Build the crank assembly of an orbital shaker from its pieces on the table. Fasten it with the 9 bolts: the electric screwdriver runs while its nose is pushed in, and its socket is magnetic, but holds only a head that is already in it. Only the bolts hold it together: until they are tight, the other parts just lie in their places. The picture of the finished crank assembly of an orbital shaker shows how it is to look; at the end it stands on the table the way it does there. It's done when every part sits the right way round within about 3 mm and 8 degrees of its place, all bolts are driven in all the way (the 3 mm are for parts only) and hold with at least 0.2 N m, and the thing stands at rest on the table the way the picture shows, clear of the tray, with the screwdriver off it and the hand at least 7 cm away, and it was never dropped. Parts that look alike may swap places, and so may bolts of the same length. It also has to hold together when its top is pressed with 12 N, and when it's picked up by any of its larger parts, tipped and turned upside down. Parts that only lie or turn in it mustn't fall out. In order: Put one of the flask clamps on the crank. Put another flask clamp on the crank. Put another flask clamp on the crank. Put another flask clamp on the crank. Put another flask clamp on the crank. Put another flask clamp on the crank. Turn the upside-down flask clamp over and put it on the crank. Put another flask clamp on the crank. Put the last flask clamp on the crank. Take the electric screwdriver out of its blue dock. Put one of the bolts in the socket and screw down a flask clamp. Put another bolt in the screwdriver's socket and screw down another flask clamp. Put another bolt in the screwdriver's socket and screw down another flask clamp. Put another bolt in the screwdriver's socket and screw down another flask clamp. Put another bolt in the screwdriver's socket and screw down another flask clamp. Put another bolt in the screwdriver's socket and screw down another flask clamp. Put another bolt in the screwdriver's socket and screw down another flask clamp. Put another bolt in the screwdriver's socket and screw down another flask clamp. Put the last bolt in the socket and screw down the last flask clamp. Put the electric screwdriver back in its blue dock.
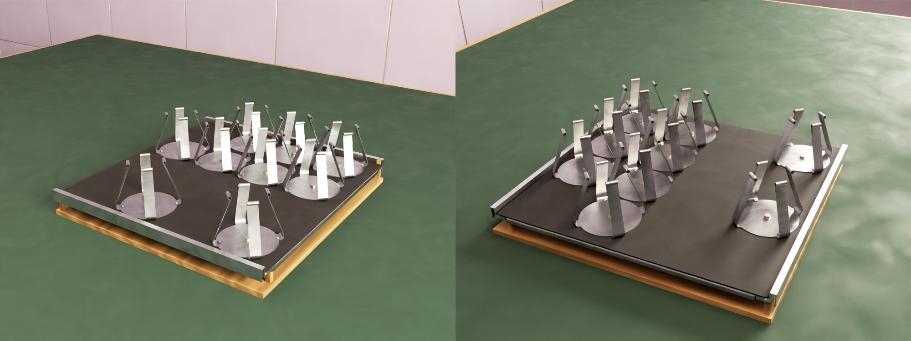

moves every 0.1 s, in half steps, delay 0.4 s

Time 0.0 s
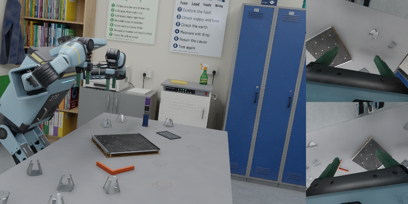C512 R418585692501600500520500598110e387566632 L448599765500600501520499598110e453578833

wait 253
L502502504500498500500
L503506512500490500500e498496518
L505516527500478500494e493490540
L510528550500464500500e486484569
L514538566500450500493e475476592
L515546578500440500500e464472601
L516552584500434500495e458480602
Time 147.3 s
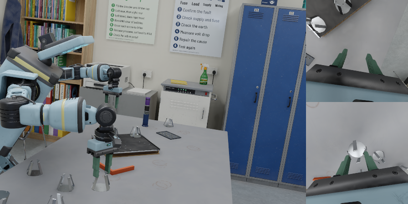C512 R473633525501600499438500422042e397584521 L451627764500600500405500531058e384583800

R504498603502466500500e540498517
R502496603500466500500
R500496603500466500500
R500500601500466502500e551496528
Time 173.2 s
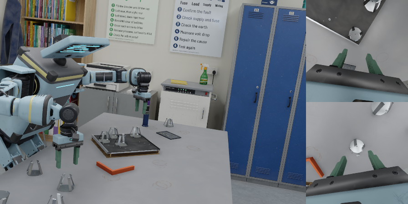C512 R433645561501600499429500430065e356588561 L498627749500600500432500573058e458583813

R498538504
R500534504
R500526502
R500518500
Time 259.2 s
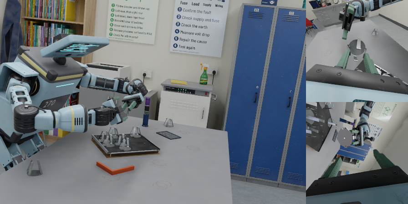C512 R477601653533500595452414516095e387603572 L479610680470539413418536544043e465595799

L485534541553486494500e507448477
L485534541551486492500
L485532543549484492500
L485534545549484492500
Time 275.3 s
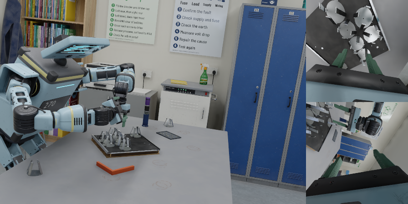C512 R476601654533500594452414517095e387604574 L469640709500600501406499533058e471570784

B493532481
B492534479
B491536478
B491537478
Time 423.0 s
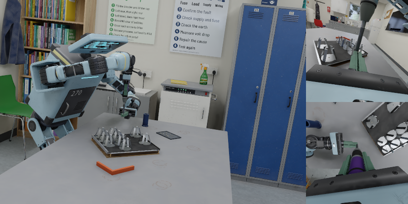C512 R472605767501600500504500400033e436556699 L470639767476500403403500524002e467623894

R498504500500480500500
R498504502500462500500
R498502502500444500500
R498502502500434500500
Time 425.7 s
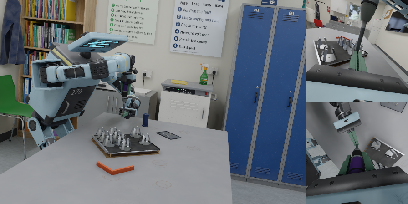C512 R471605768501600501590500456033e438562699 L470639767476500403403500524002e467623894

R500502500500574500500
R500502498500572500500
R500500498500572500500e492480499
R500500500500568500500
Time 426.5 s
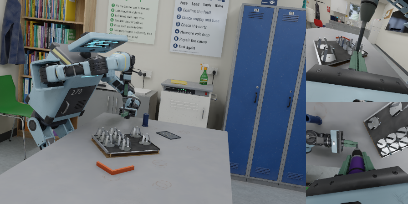C512 R472605767501600501506501400033e436556699 L470639767476501403403500524002e467623894

R499504494500496498500
R495502493500494498500
R492502497500494500500
R494504503498494500500
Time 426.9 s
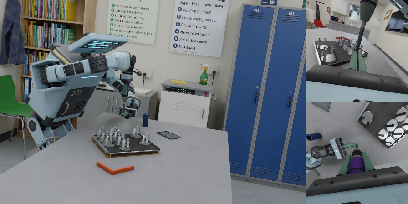C512 R472605768500600500478500402033e435554700 L470639767476500403403500524002e467623894

R497504508498494502500
R501502506500494502500
R504502502502494500500
R504502498502496500500
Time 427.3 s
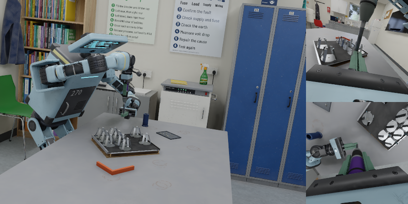C512 R471605767501600501481501402033e435554698 L470639767476500403403500524002e467623894

R505502495500496500500
R503502494500494500500
R499502494500494498500
R494502497500494498500
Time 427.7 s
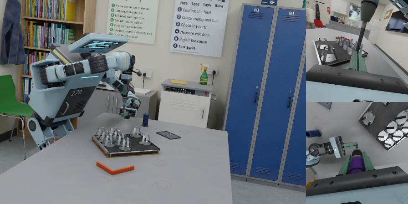C512 R472605768501600500485500401033e435555700 L470639767476500403403500524002e467623894

R494502499500494500500
R498502504500494502500
R499502506500494502500
R502500504500494500500
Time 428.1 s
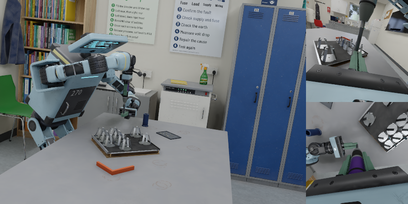C512 R472605767501600501488501401033e435555699 L470639767476500403403500524002e467623894

R504500502500494500500
R504500498500494500500
R500500496
R496500496500496498500
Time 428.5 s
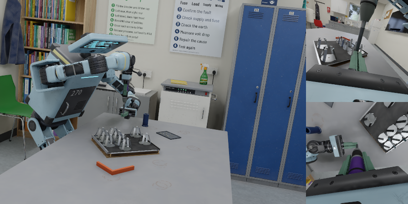C512 R472605767501600500493500400033e435555699 L470639767476500403403500524002e467623894

R494500497500494500500
R496502502500494500500
R498502504500494500500
R500502504500494500500
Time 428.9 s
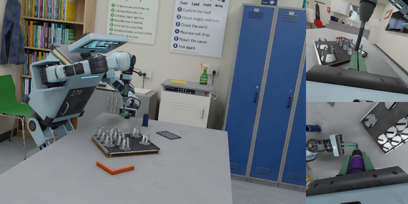C512 R472605767500600500496500400033e436555699 L470639767476500403403500524002e467624894

R504502504
R504502502500496500500
R504502498500494500500
R502502498500494500500
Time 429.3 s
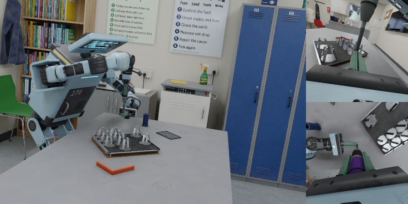C512 R471605767501600500500500400033e435556699 L470639767476500403403500524002e467623894

R500502498500494500500
R496502498
R496500500500496500500
R498500500500494500500
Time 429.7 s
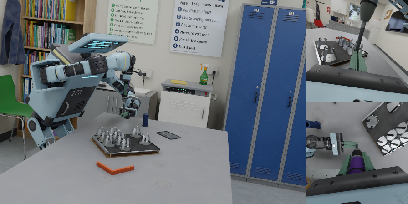C512 R472605768501600500504500400033e436556699 L470639767476500403403500524002e467623894

R500502502500494500500
R500504502500494500500
R500504502500494500500
hold
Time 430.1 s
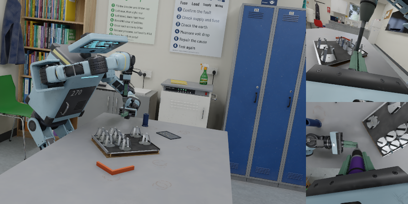C512 R472605767501600500508500400033e436556699 L470639767476500403403500524002e467623894

R500502500500496500500
R500502500500492500500
R500502502500490500500
R500502502500474500500
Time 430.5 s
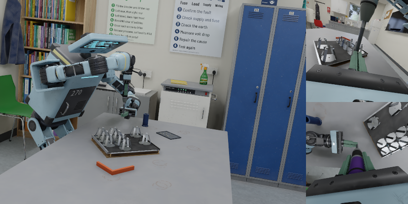C512 R472605768501600500512500401033e436556699 L470639767476500403403500524002e467623894

R498502502500454500500
R498504500500438500500
R498504500500432500500
R500504502500430500500
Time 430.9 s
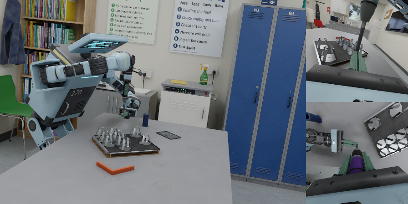C512 R472605768501600500517500401033e436557699 L470639767476500403403500524002e467623894

R500506502500428500500
R500504502500426500500
R498502500500430500500
R498504500500440500500
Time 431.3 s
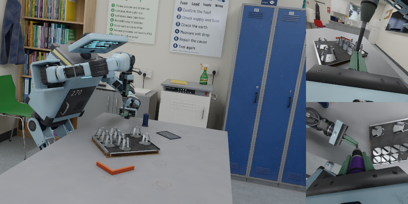C512 R471605768501600500555500417033e437559699 L470639767476500403403500524002e467623894

R500506498500454500500
R500504498500472500500
hold
R500504500
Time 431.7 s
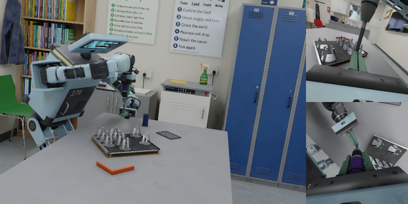C512 R471605768501600501590499456033e438562699 L470639767476500403403500524002e467623894

hold
hold
hold
hold
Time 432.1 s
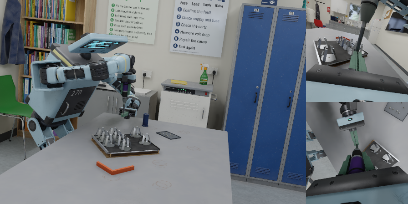C512 R471605768501600501597499477033e438563699 L470639767476500403403500524002e467623894

R500500500
R500496500
R500490500500502500500
R500488500500512500500
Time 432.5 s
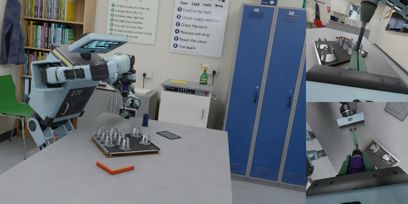C512 R471605768501600501597499477033e438563699 L470639767476500403403500524002e467623894

R500486500500526500500
R500486500500542500500 L500502500
R498490500500558500500
R498492498500568500500e494478499
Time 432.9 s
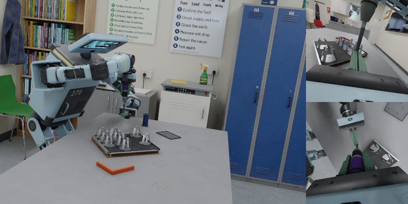C512 R471604768501600501597499476033e438563699 L470638767476500403403500524002e467623894

R498492498500570500500
R498492498500570500500
R498492498500570500500 L500502500
R498490498500572500500
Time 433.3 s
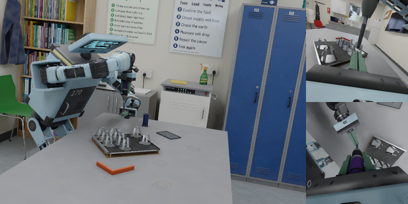C512 R471602768501600501586500449033e437560700 L470638767476499403403500524002e467624894

R498490500500572500500
R500490500500570500500
R500490500498568500500
R500492498500558500500
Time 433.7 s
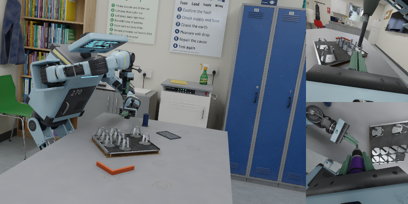C512 R471601768501600501548500412033e436556699 L470639767476499403403500524002e467624894

R500492500500540500500
R500494500500524500500
hold
R500498500500502500500
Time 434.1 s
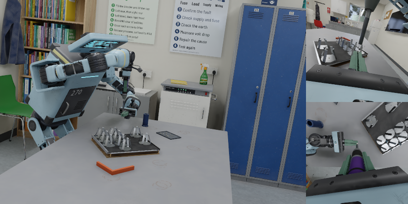C512 R471599768501600500498500400033e435552699 L470639767476499403403500524002e467624894

hold
hold
hold
hold
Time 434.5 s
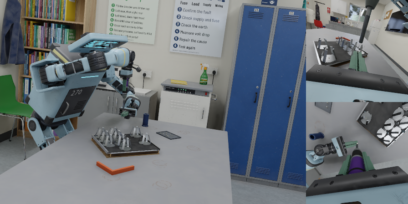C512 R471598768501600500477501403033e434551700 L470639767476499403403500524002e467624894

hold
L500500500500500500509
hold
hold
L500500500500500500509
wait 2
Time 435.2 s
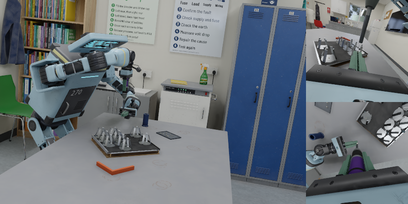C512 R471598768501600500477501403033e434551700 L470639767476500403403500524002e467623894

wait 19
R500500500
R500504500
R500510500
R500516502
R500520502
R500520502
R502514502
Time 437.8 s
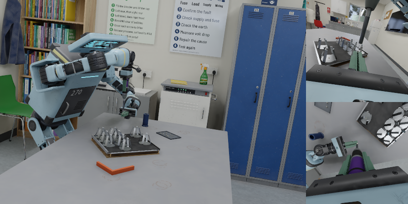C512 R471599768501600500477501403033e434551700 L470639767476500403403500524002e467623894

R502510502
R500506500
R498506500
R498506498
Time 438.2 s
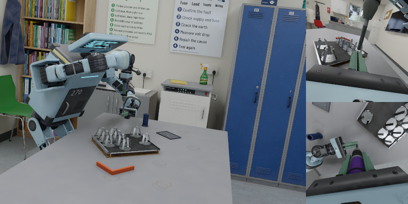C512 R471604768501600500477501403033e435553699 L470639767476500403403500524002e467623894

hold
hold
R498502500
hold
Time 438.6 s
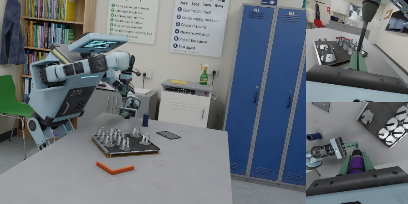C512 R471605768501600500477501403033e435554699 L470639767476500403403500524002e467623894

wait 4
L500496500498500502490
R500502498
hold
R502500496
R504500496500496500500
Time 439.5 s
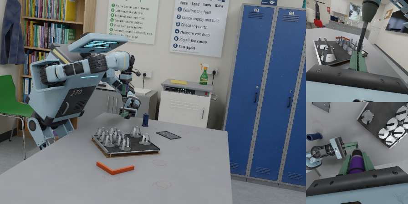C512 R471605768501600501477501403033e435554699 L470639767476500403403500524002e467623894

R503500494500494500500
R501502494498492500500
R498502496498490500500
R496500500500490500500
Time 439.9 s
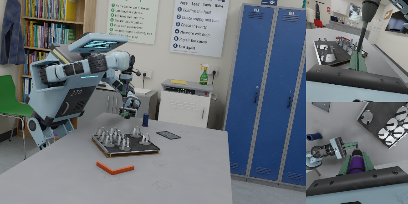C512 R471605768501600501478501403033e435554699 L471639767476500403403500524002e467624894

R496500502500492500500
R498500504500492500500 L500498500500500500500
R500500504500490500500
R502500502500490500500
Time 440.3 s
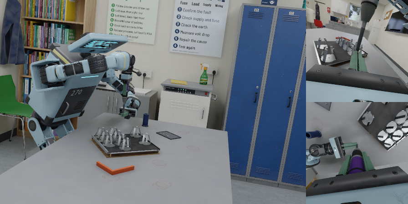C512 R471605767501600500484501401033e435554698 L470639767476499403403500524002e467624894

R502502500500490500500
R502502498500492500500
R500502498500492500500
R498500498500490500500 L498498500
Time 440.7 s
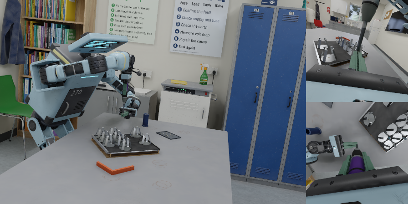C512 R471605767501600500491500400033e435555699 L470639767476500403403500524002e467623894

R498500500500490500500
R498502502500492500500
R500502502500492500500
R502502502500490500500
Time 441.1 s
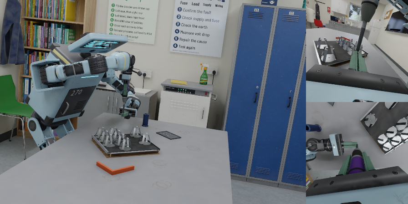C512 R471605767501600501497501400033e435555699 L470639767476500403403500524002e467623894

R502502502500490500500
R502500500500490500500
R502500498500492500500
R500502498500492500500
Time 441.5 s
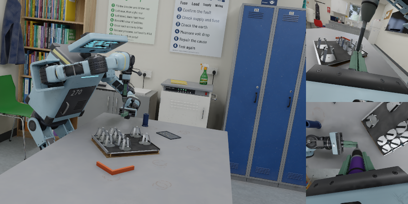C512 R471605767501600501504500400033e435556698 L470639767476500403403500524002e467623894

R500502498500490500500
R498500500500482500500e498496500
R498500502500466500500
R498500504500450498500
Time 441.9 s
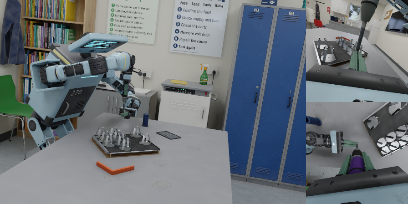C512 R471605767500600501511501401033e436556699 L470639767476500403403500524002e467623894

R498502504500438500500
R500504502500430500500
R500504502500430500500
R498504502500430500500
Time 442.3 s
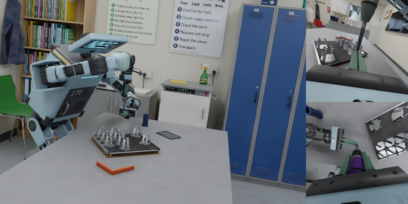C512 R471605767501600501530500405033e436556699 L470639767476500403403500524002e467624894

R498504502500430500500
R498504502500432500500
R498504502500442500500
R500504500500458500500
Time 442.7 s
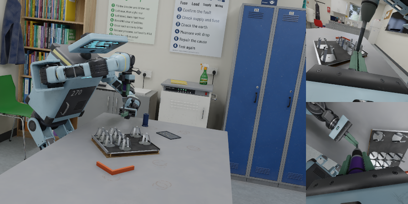C512 R471605768501600501568500427033e437559699 L470639767476500403403500524002e467624894

R500502500500478500500
hold
hold
hold
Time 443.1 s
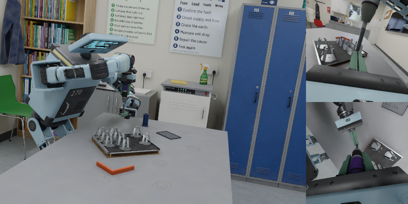C512 R471605768501600501596500471033e437562699 L470639767476500403403500524002e467624894

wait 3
R500504500498504500500
R500502500498510500500
R500502500500528500500
R500502500500550500500
R500502500500566500500
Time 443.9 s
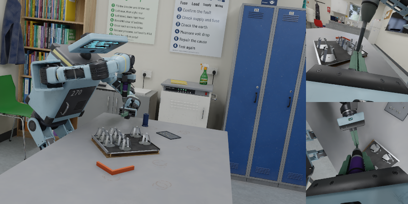C512 R471605768500600501597500477033e438563699 L470639767476500403403500524002e467624894

R500502500500572500500
R500502498500572500500
R500502498500574500500e494482497
R500502498500574500500
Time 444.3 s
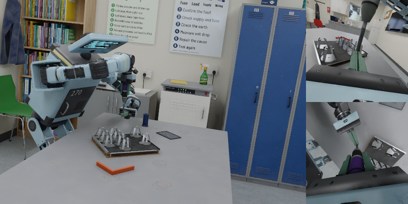C512 R471605768500600501588500453033e437562699 L470639767476500403403500524002e467624894

R500502498500572500500
R502500498500572498500
R502496498498572498500
R502496500498566500500
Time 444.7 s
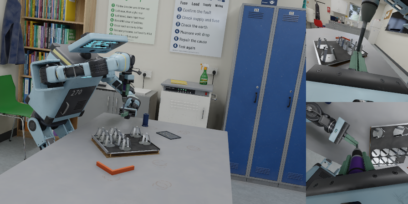C512 R471605768500600501552500414033e437559699 L470639767476500403403500524002e467623894

R502496500500560498500
R504496502500538498500
R506498501500516498500
R506498499500502498500
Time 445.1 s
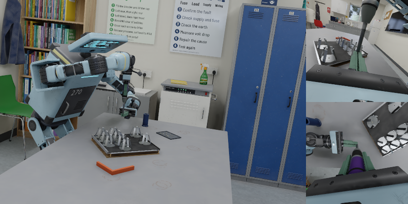C512 R471605767500600501501501400033e436556699 L470638767476499403403500524002e467623894

R503498494500496496500
R499498494500494496500
R495496495498494496500
R496496502498494498500
